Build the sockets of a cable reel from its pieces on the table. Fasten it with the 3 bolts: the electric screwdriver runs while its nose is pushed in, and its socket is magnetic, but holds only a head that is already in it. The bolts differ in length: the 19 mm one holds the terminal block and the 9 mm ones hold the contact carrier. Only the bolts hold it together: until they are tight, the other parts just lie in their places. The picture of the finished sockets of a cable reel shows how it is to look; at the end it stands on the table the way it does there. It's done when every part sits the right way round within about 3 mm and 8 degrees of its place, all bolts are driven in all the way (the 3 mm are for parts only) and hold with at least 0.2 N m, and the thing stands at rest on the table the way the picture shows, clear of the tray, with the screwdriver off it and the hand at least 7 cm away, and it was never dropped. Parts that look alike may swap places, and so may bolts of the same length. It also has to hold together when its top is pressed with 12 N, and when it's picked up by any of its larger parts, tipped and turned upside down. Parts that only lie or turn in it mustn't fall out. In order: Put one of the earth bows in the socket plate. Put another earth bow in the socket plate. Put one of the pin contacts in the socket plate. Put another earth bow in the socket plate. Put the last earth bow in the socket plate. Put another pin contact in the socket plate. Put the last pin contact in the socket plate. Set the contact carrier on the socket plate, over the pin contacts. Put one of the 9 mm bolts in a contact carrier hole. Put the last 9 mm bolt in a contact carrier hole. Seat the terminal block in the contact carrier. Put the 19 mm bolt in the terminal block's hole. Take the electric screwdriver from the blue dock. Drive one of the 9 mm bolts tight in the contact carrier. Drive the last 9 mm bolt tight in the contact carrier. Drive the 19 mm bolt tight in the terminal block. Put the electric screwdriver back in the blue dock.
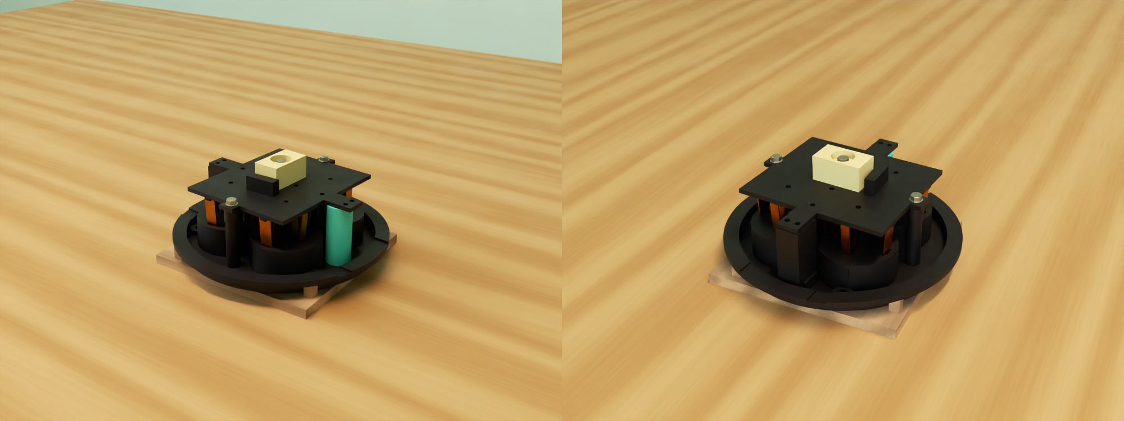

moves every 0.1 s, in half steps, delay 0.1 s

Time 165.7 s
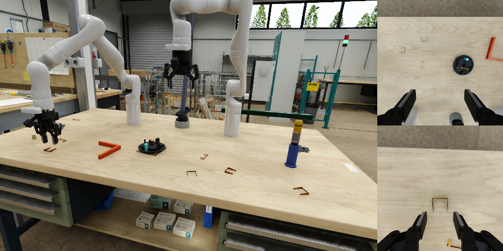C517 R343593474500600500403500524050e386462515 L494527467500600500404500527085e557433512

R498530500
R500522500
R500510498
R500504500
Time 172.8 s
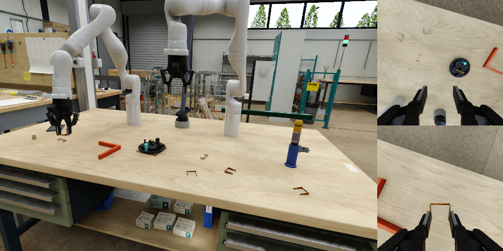C517 R365579470501598481400499492034e394445532 L490530465500599511400500500049e552437503

R579486488479468493500 L478516489514464503500
R581486488479466493500e478484534 L478516489516464504500
R578486490479468493500 L478516489515464506500
R579488488481468492500 L478516487513464505500
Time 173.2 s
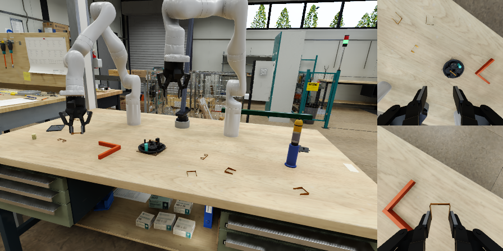C517 R382577467510594468405499468034e391441540 L485533462495598521403501474049e548441496

R577486485482468490500 L478514489513464507500
R579486486482468488500 L480514489513464507500
R579488488483468486500 L480514487512462509500
R579488488485466486500 L478516487512464509500
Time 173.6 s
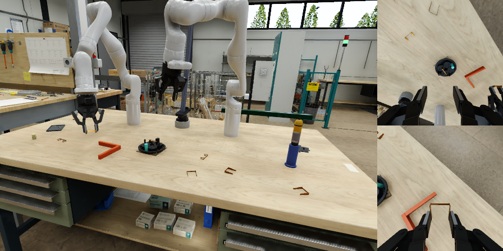C517 R398574464524589460415499447034e384441544 L481536460485595527414500450049e549444492

R577488487485466484500 L479516485512464511500
R579488486485468484500 L478514487510464511500
R577488485485468484500 L478516487510464511500
R581488486486468482500 L478514489509464512500
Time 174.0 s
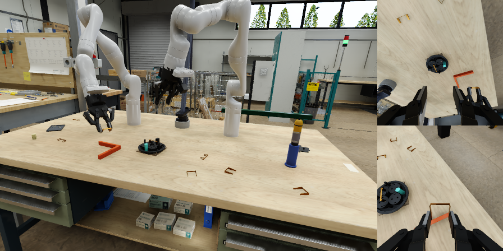C517 R415571462541581459430500429034e372446544 L476540457471591529430501429049e551445489

R581488486488468481500 L480514487507462512500
R581488488490468481500 L481514485507462514500
R578486490490468481500e471546458 L478514487507464516500
R574488493492470482500 L477522486505466514500
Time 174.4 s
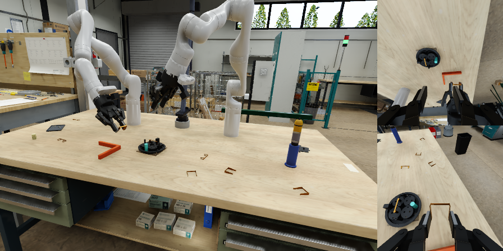C517 R432569459560572464448500414034e362454538 L471543455456586525451501413049e554444490

R565490493493472484500 L469528491503470513500
R553492494495476486500 L470536497502478509500
R543494494496482489500 L473540502501488504500
R532496495498488491500 L474532506500496502500
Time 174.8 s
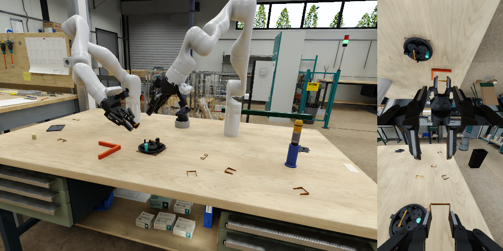C517 R445566458574562474467500406034e359463530 L466549452445581518471501404049e556444489

R521496497497492493500 L482520506
R511498498 L491510502
hold
hold
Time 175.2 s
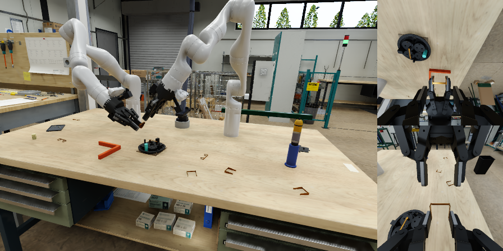C517 R450566457578559478473500404034e358467526 L462554453444581517473501404049e554446487

hold
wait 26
L500502502
L495506503498500500500
L491512504499500498500
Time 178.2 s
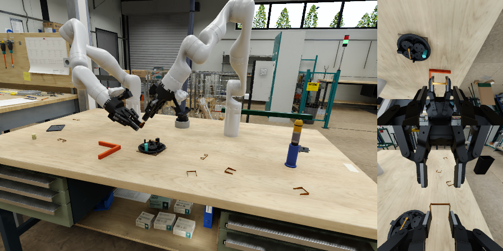C517 R450566457578559478473500404034e358467526 L462554453444581517473501404049e554446487

L485518505499500496500
L483524504497500495500
L482524508497502495500
L486520507497500495500
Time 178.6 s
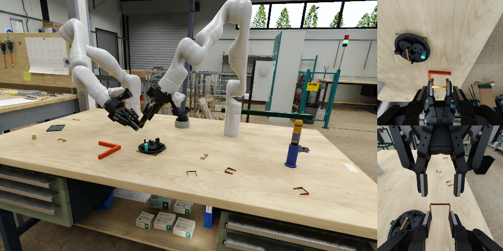C517 R450566457578559478473500404034e358467526 L459557454446582516472500404049e550447486

L489512502497500495500
L494506501
hold
L500502500
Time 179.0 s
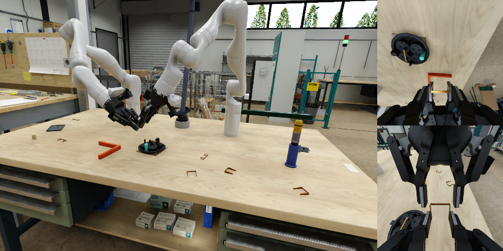C517 R450566457578559478473500404034e358467526 L457560455448584515472499404049e547448486

hold
L500500500500500500460
L500500500500500500460
L500500500500500500460
hold
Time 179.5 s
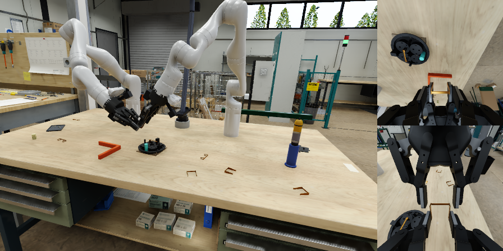C517 R450566457578559478473500404034e358467526 L456561455448584514472499404049e546448486

L500500500500500500490
L500500500500500500490
L500500500500500500490
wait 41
R500500500500500500514
R500500500500500500512
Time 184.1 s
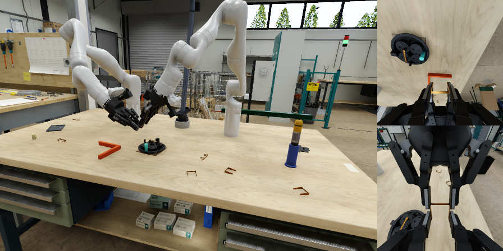C517 R450566457578559478473500404034e358467526 L457561455448584514472499404035e547448486

hold
hold
R498498500
R491494502
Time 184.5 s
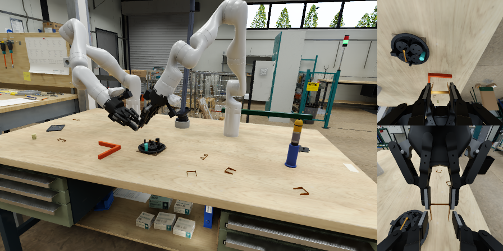C517 R450566457578559478473500404047e358467526 L456561455448584515472499404035e546448486

R480486506 L502496499
R465476510 L507490497
R451468515501500502500 L511482496500502500500
R436466528503498505500 L513478499499506496500
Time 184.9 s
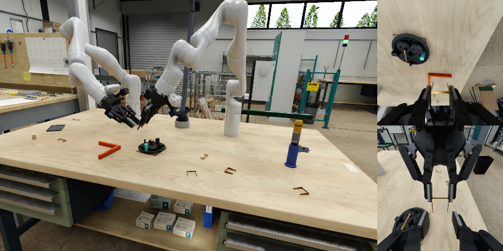C517 R445562459578559478473500404047e357465529 L457559455448584514472499404035e547448487

R424470542502498509500 L510480500500514492500
R422482553503500513500 L499490504498522489500
R425492558506500518500 L494506507497530485500
R426498561508500520500 L489512512496534483500e445526491
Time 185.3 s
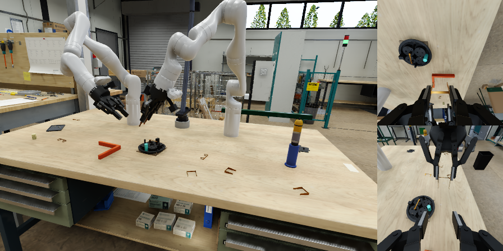C517 R430557468573565479473499404046e357456542 L459556455455587519461500408035e546447487

R427498559506500518500 L487512511494534482500
R434498554505498515500 L483514510492534482500
R440496545505498515500 L485516511492534482500
R454496536505498514500 L486512509492536484500
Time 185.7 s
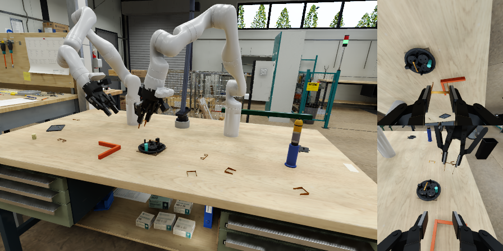C517 R415556479564574481473499404046e361447553 L456559457472593524439502421035e535453485

R467498527504500509500 L488512509490536483500
R479498518503500507500 L489512512489534485500
R488498509 L490514514487534485500
R493500504 L495512513487534487500
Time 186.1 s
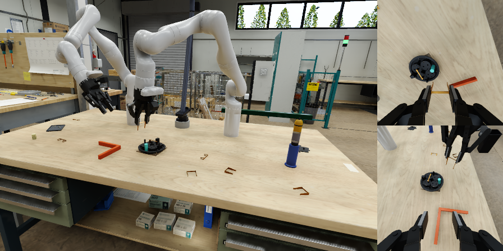C517 R409555484560578483473499404046e364443559 L454561459488597522422505438035e525458485

L498514518487536487500
L502512517484536488500
L504510519484536490500
L505510522484534490500
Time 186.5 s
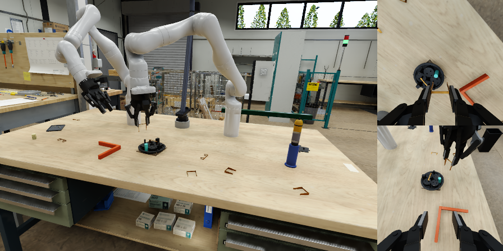C517 R408555485559579483473500404046e365443559 L454564463502599513409507460035e517460489

L507508522483534492500
L512510526483534492500
L516508528483534494500
L519508533483536494500
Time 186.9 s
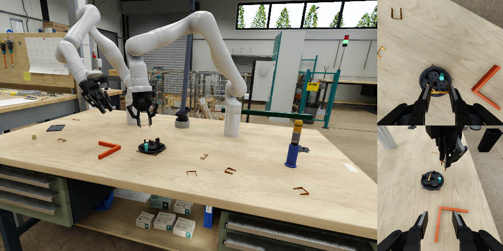C517 R408555485559579483473500404046e365443559 L456566467509600500402509483035e515457496

L521508534482536496500
L523510534482534496500
L523508534482534498500
L522508536482536498500
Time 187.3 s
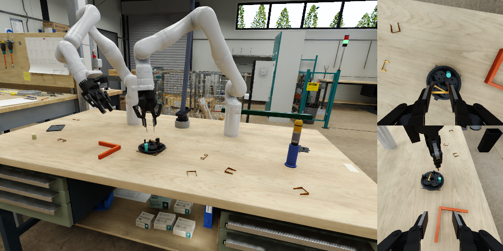C517 R408555485560579483473500404046e364443559 L460568474511598485401512507035e517451505

L520508536482536500500
L520510536483534502500
L521512532483534502500
L520514527485532503500
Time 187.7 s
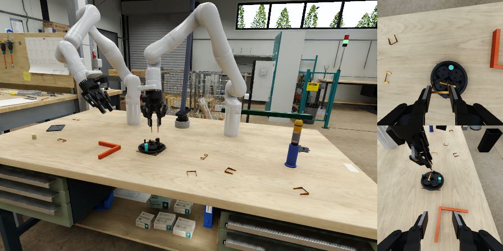C517 R408555485560579483473500404046e364443559 L464570482505596471406514530035e520444514

L517518525487526503500
L514530518491518502500
L509538512496510501500
L503532505
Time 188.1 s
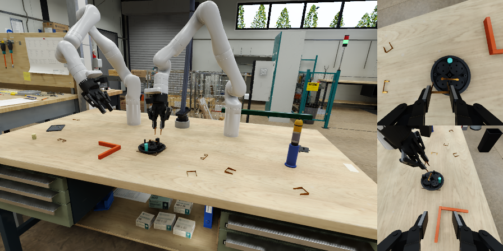C517 R408555485560579483473500404046e364443559 L467575486498593463412515545035e522441521

L500520500
hold
L500502500
hold
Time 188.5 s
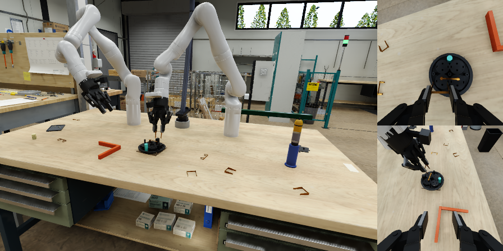C517 R408555485559579483473500404046e365443559 L468579486497593463412515545035e519443521

L500500500
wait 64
L500502500
L500510500
L498518500e484508507
L499526498
L500526498
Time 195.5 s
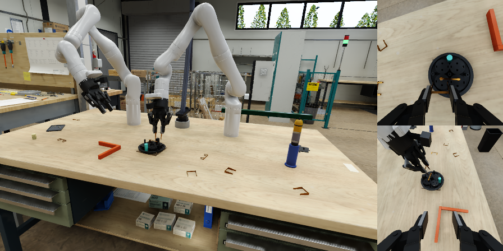C517 R408555485559579483473500404046e365443559 L467581486497593463412515545035e517444521

L500520500
L500512500
L502508500
L502506500
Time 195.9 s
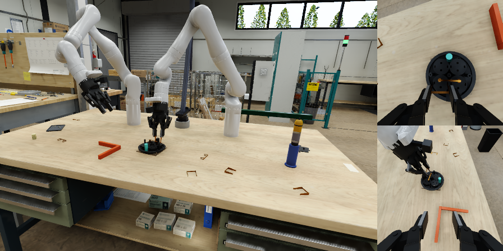C517 R408555485559579483473500404046e365443559 L467585486497593463412515545035e514446522

L500504502
L501504502
hold
L500502502502500500500
